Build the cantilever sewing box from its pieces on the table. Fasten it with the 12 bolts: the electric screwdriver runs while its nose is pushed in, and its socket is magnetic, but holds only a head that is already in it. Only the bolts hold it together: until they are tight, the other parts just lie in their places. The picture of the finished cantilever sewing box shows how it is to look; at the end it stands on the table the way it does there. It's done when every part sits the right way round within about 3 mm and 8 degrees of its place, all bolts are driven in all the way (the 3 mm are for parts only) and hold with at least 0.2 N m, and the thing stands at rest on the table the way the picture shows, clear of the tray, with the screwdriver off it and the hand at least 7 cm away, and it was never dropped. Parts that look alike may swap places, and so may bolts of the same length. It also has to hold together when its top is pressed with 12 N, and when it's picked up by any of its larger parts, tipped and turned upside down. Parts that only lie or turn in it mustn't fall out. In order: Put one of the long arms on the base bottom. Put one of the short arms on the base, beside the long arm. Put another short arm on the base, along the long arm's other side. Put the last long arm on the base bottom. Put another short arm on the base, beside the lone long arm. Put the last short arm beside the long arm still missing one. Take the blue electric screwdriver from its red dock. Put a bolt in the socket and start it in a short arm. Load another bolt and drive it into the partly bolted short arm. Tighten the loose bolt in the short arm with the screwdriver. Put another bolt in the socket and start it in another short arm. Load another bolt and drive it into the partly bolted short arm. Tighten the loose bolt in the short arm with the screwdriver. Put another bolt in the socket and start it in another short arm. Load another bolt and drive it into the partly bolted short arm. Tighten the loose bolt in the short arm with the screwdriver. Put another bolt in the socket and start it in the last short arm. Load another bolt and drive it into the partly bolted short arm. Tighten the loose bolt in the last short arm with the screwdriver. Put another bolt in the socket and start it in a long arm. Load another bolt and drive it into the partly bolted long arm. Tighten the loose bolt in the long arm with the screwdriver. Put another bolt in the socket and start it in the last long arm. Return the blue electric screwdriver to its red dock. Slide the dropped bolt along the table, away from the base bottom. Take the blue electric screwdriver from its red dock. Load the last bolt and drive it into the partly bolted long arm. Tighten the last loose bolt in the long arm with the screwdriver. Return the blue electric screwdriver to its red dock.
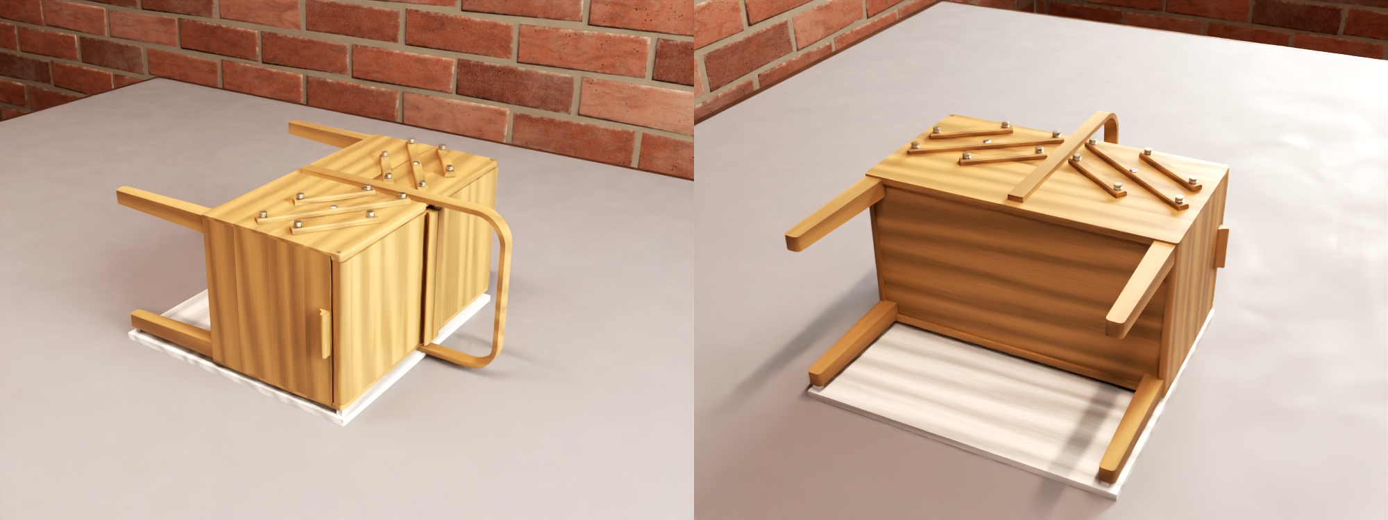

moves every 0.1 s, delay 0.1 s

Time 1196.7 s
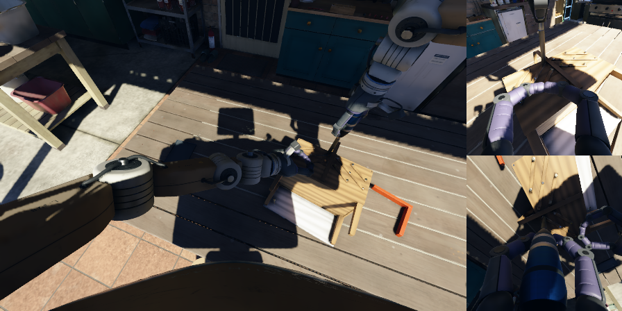C555 R582606350494600501412495453022t500480645i500518646e601517298 L559628340582537543544505410000t500506629i500495630e453579289 E500555

R499491499 L487499500500498500500
R495487499 L481500500500497499500
R489485498 L478499499500497499500
R476486498 L477499499500497500500
R465488498 L477500499500497500500
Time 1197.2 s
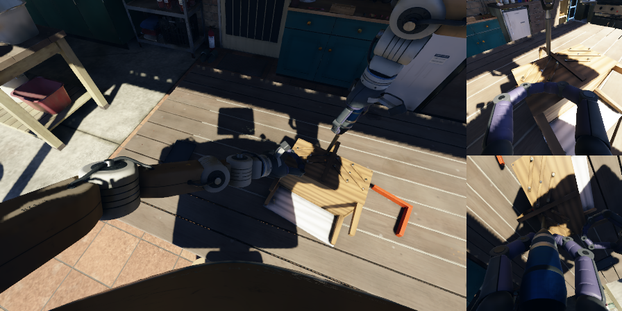C555 R579602349494600501412495453022t500479645i500518646e600515298 L550628340581537546548505412000t500506629i500495630e445581289 E500555

R457489498 L478501500500497499500
R453489499e468495509 L477501501501497499500e482502501
R455493499500499501500 L480500501501497500500
R460498498 L483499500500497500500
R473505497 L490499499
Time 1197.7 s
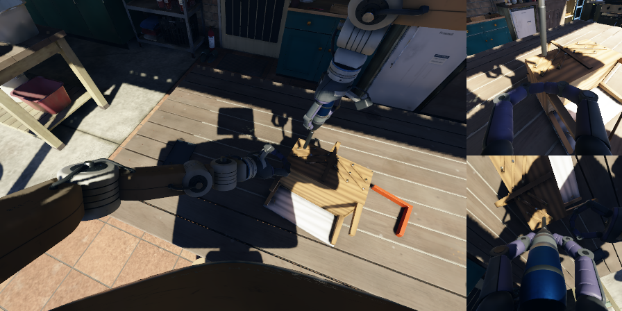C555 R558598350493600501412495452022t500479645i500519646e588512302 L540629341578537551553505415000t500506629i500495630e435583290 E500555

R488509498
R496507498
R500502498
hold
hold
